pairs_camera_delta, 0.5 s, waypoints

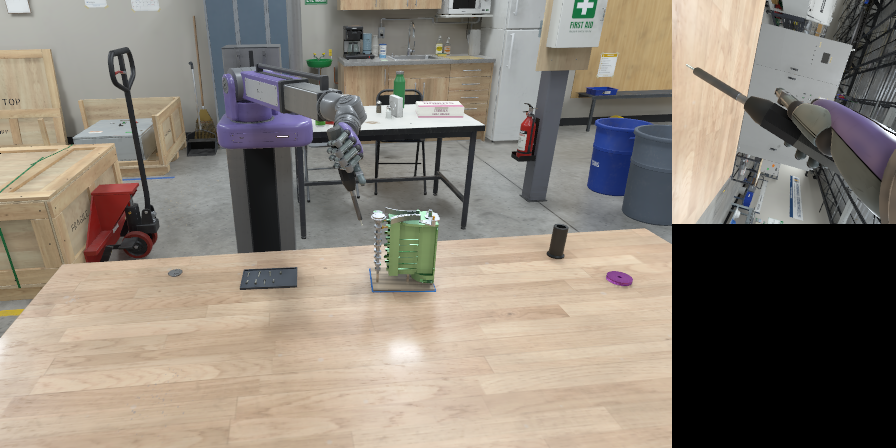R -17 -115 1036, -65 67 -36, 62 21 -75, 0, tips 66 96 79, 21 43 88, 5 34 82, -11 31 76, -27 38 72. Base. Camera 659, -1 -91 -42

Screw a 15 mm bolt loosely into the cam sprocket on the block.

position x=+80 y=-32 z=-14 rotation rx=+10.4 ry=-13.5 rz=+6.9 thumb thumb_x=-1 thumb_y=-1 thumb_z=+1 index index_x=+0 index_y=-2 index_z=-5 middle middle_x=+0 middle_y=-1 middle_z=-6 ring ring_x=+0 ring_y=+0 ring_z=-4 little little_x=+0 little_y=+0 little_z=-2 | base forward=+0 left=+0 turn_left=+0.0
